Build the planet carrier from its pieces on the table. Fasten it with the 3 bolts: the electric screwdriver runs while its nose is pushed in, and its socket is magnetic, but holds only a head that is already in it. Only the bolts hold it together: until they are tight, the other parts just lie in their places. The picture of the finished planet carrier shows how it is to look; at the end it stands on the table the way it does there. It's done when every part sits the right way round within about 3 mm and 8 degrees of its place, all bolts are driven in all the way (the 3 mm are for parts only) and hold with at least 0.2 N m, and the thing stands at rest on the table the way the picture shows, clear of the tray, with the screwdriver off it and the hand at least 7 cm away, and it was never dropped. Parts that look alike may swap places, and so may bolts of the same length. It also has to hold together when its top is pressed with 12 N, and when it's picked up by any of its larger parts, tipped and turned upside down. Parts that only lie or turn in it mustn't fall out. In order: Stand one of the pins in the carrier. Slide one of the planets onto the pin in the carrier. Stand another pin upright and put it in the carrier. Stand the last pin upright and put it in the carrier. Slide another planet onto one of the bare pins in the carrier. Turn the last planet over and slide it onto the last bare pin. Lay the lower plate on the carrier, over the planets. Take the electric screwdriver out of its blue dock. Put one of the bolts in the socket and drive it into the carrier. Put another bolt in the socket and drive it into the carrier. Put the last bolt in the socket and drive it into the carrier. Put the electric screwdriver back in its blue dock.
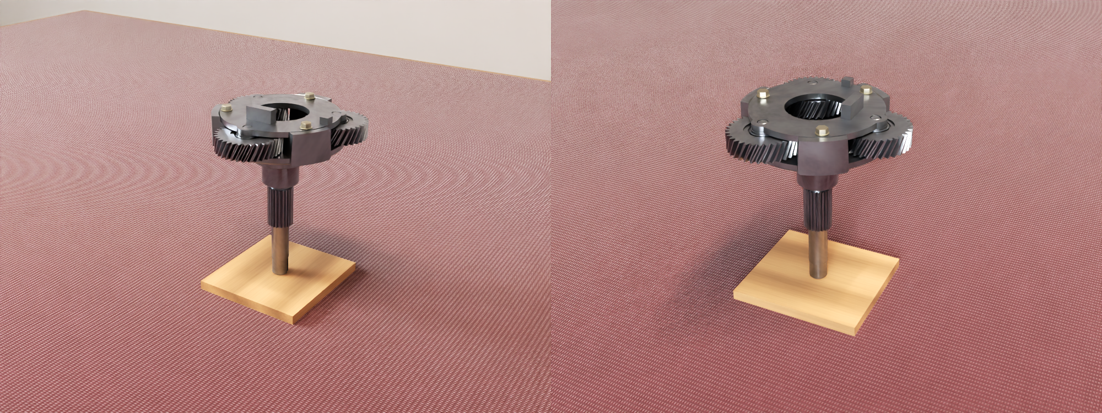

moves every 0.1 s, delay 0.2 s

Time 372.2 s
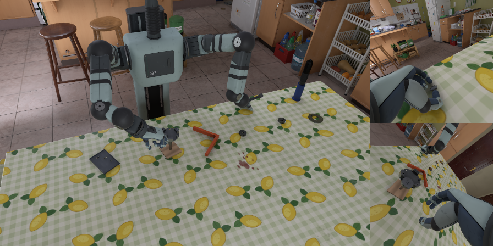C543 R474685414499600500595500532031t512518605i520561606m505561605r492534556e426613459 L587723523555582515525500403012t514478591i514443592m505463562r492466555e561625507

L500501501
L499499501
L500499501
hold
hold
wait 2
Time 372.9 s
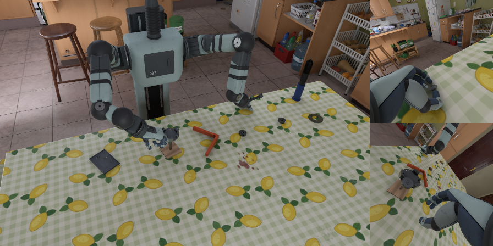C543 R474685414499600500595500532031t512518605i520561606m505561605r492534556e426613459 L587723523555582515525500403012t515478591i514444592m505463562r492466555e561625507

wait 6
Lt500498500i500502500
Lt500497499i501503499m500500499r500500499
Lt500496498i501504498m500500497r500500497
Lt500496499i501504499
L500500501m500500497
Lt500498500i500502500m500500497r500500498
Lt500498500r500500498
L500500501t500503501i500499501m500500504r500500503
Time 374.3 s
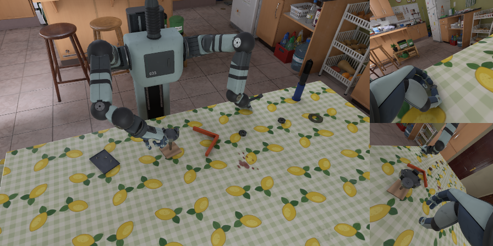C543 R474685414499600500595500532031t512518605i520561606m505561605r492534556e426613459 L587724523555582515525500403005t515473589i515448591m505463558r492466552e561625507

Lt500500501i500500501
Li500501500
Lt500497499i500504499m500500499r500499499
L500501501t500497499m500500497r500500497
hold
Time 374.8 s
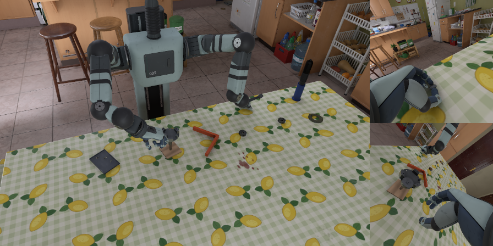C543 R474685414499600500595500532031t512518605i520561606m505561605r492534556e426613459 L587724523555582515525500403004t515472590i515449591m505463561r492466554e561625507

L500500500t500498499i500502499m500500497r500500498
Lt500498499i500502499r500500498
Lm500500497r500500498
Lt500498500i500502500r500500498
Lm500500498r500499498
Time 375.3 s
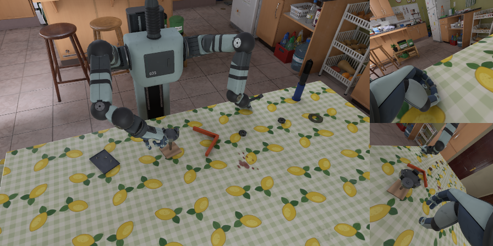C543 R474685414499600500595500532031t512518605i520561606m505561605r492534556e426613459 L587724523555582515525500403000t515470589i515452590m505463556r492466551e561625507

Li500503500m500499498
Lt500497499
Lr500499499
Li500503498
hold
Le494499495
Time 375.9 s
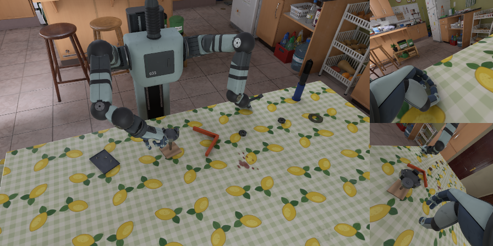C543 R474685414499600500595500532031t512518605i520561606m505561605r492534556e426613459 L587724523555582515525500403000t515470589i515452591m505462554r492464548e561625507

hold
hold
L499499501
L499498501
L500497501
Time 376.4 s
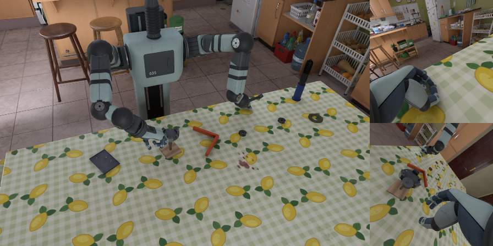C543 R474685414499600500595500532031t512518605i520561606m505561605r492534556e426613459 L587724523555582515525500403000t515470589i515452591m505462554r492464548e559624506

L500495501499499503500
L500494501498499506500
L500495501497500511500
L500497501496501515500
L500497501496500517500
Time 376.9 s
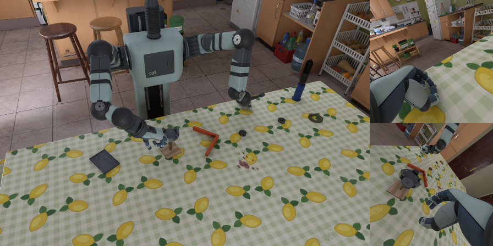C543 R474685414499600500595500532031t512518605i520561606m505561605r492534556e426613459 L587722523547587513526500403000t515470590i515452591m505462554r492464548e561621510

L501497501495500517500
L501497501495500517500
L500497501495500518500
L500497501496500518500
L500498501496500517500t501497499
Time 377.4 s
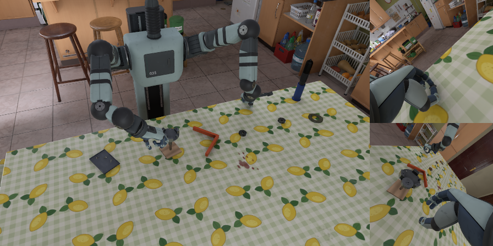C543 R474685414499600500595500532031t512518605i520561606m505561605r492534556e426613459 L587721523517598504525500403000t515470590i515452591m505462554r492464548e567616521

L500498501495500517500
L500498501495500517500
L501499501496500517500
L501499501496500518500
L500499500495500518500
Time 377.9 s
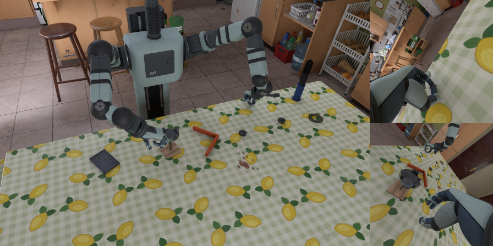C543 R474684414499600500595500532031t512518605i520561606m505561605r492534556e426613459 L586721523485599496525500403000t515469590i515452591m505462554r492464548e571617526

L500500501495500517500
L500500502496500517500
L500500501496500518500
L500501501495500518500
L500501502495500517500
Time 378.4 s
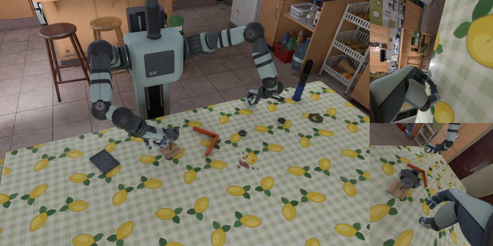C543 R474684414499600500595500532031t512518605i520561606m505561605r492534556e426613459 L586720523453588488525500403000t515469590i515452591m505462554r492464548e574624525

L500501502495500517500
L500501501496500517500
L500500501496500517500
L499500501496500515500
L499500501497500511500
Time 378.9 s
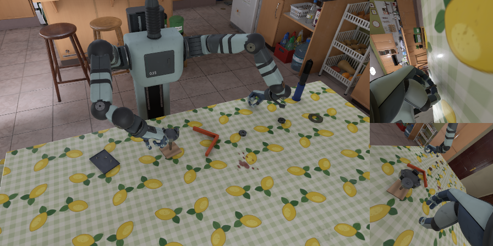C543 R474685414499600500595500532031t512518605i520561606m505561605r492534556e426613459 L585721523428567481525500403000t515469590i515452591m505462554r492464548e576634520

L499500501498499506500
L499499501499499503500
hold
hold
hold
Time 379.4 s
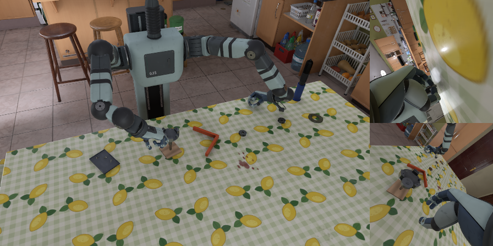C543 R474685414499600500595500532031t512518605i520561606m505561605r492534556e426613459 L585720523421557479526500403000t515469590i515452591m505462554r492464548e577639519

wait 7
Lt500497499
hold
hold
L499500500
L499502500501500500500
L499502501502500500500
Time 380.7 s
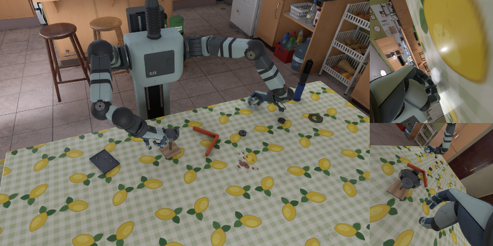C543 R474685414499600500595500532031t512518605i520561606m505561605r492534556e426613459 L585721523421558479526500403000t515469590i515452591m505462554r492464548e577639519

L499501501i500503499
L499501501
hold
L499501500
hold
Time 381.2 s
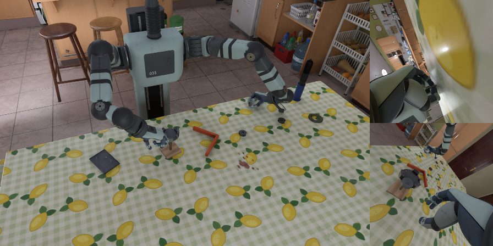C543 R474685414499600500595500532031t512518605i520561606m505561605r492534556e426613459 L585722523421558480526502403000t515469590i515452591m505462554r492464548e576641519

L499499501
hold
hold
hold
hold
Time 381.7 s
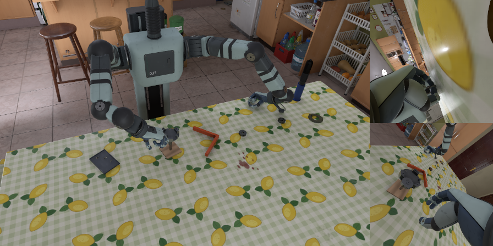C543 R474685414499600500595500532031t512518605i520561606m505561605r492534556e426613459 L586722523421558480526502403000t515469590i515452591m505462554r492464548e577641519

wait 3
L498499500t501498499m500500501
Li501502499r500500501
Lt500499500i500501500r500500501
Lt499500500i500499500m500500499r500500499
Lt500501500m500500499r500500499
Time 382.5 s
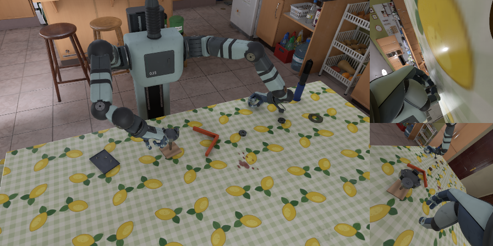C543 R474685414499600500595500532031t512518605i520561606m505561605r492534556e426613459 L585722523421558480526502403000t515469590i516452591m505462555r492464549e576641519

Lt500501500i500499500
Lt500502500i500499500
Lt500501500
Lt500503500i499497500m500500501r500500501
Lt500503500i499497500m500501504r500501504
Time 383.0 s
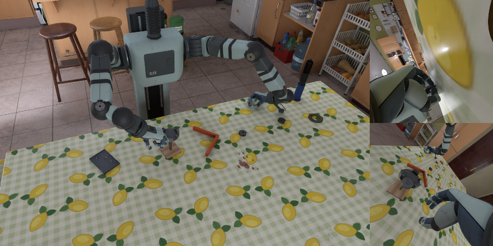C543 R474685414499600500595500532031t512518605i520561606m505561605r492534556e426613459 L585722523421558480526502403003t514471590i515450591m505462554r492464548e576641519

Lm500501506r500502505
Li500499500m500501506r500502505
Lt500503500i500497500m500500504r500501504
hold
Lm500500502
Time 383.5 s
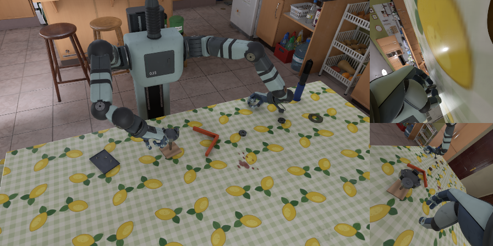C543 R474685414499600500595500532031t512518605i520561606m505561605r492534556e426613459 L585722523421558480526502403007t514474590i515447591m505464561r492466554e576641519

Lt500501501
Lm500500501
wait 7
L499498501
L499495501
L499491501
L499487501
L499483501
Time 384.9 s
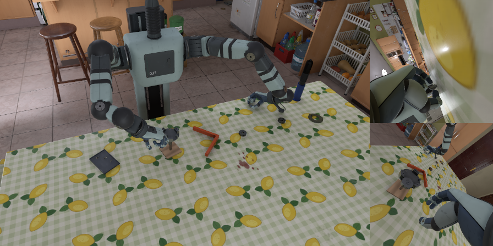C543 R474685414499600500595500532031t512518605i520561606m505561605r492534556e426613459 L585721523421558480526502403010t514477591i515445591m505464562r492466555e576640519

L499479500
L499481500
L499485501
L499491501
hold
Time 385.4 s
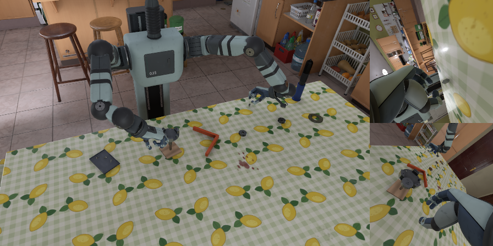C543 R474685414499600500595500532031t512518605i520561606m505561605r492534556e426613459 L586712523421558480526502403010t514477591i515445591m505464562r492466555e574633518

L499498500
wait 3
Li500500501
Lt501503504i499495506m500500505
Lt500514512i500483513m499495521
Lt501524514i501472512m499475538
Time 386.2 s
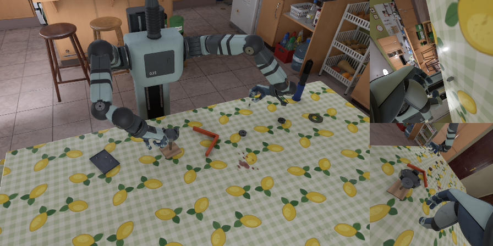C543 R474685414499600500595500532031t512518605i520561606m505561605r492534556e426613459 L586711523421558480526502403011t514477592i515443594m505464563r492466555e573632518

Lt501527508i503476506m500456535
Lt498520501i505484500m501456521
Li505493499m501468506
Lt498506499m501484500
hold
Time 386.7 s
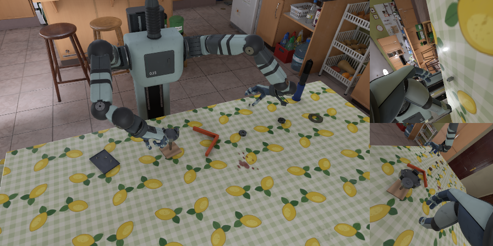C543 R474685414499600500595500532031t512518605i520561606m505561605r492534556e426613459 L586711523421558480526502403081t514508604i519412604m505417606r492466555e573632518

hold
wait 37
Li500499500m500501500
L498499501500501499500t500499500
L498499501501502498500i500501500
L497497500502504495500t500497501i500503501m500504500
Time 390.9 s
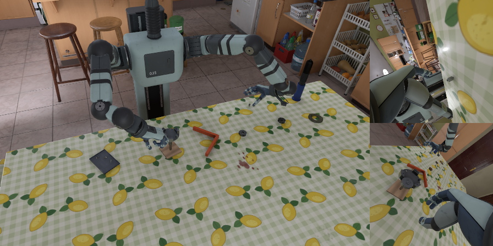C543 R474685414499600500595500532031t512518605i520561606m505561605r492534556e426613459 L586711523421558480525502403081t513510603i520412605m505411605r492466555e573632518

L496496500502505493500t500493502m500503501
L496495501502506491500t500482503i500507502m500508501r500500499
L496496502503507490500t500472502i499512503m500512501r500500497
L495496501503508489500t501472500i499513502m500513500
L495496501502508489500t501471496i499515501m500514499
